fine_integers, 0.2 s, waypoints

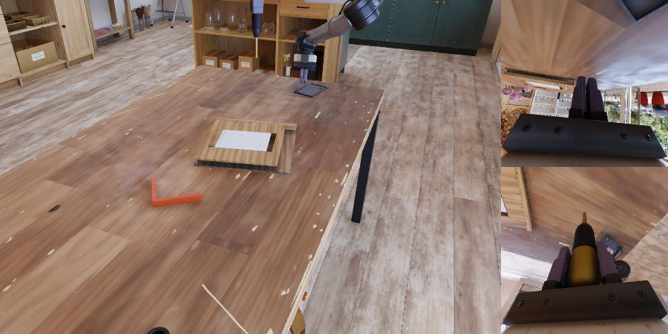R 428 -243 382, 1 0 -100, -85 -53 -1, 36. L 322 -69 92, 62 14 -78, -23 97 -1, 3. Base. Camera 1952 327 650, -80 -31 -51, -36 93 0
42792,-24287,38150,-27476,15177,-123,3563,32165,-6877,9231,-2944,24425,878,252,0,0,0

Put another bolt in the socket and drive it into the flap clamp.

42792,-24287,38550,-24613,19509,-107,33,38233,-14169,10231,1594,20125,-1231,509,72,-9,5
